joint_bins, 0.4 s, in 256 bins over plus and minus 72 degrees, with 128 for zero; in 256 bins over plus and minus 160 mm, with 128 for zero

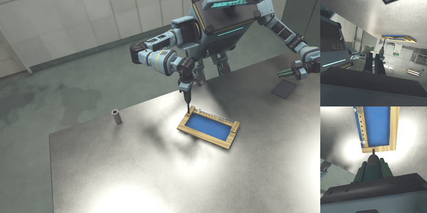R joints 146 76 -106 115 99 -94 -8, 435 -398 183, 1 0 -100, 73 -68 0, 36. L joints 71 37 -30 87 124 -93 107, 485 156 146, -34 -90 -25, 93 -36 0, 8. Torso joints 350. Base. Camera 1320 -745 1197, -65 14 -75, 33 93 -12

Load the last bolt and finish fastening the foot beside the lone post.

128 128 129 128 129 127 127 0 128 128 128 128 128 128 128 20 128 128 128 128
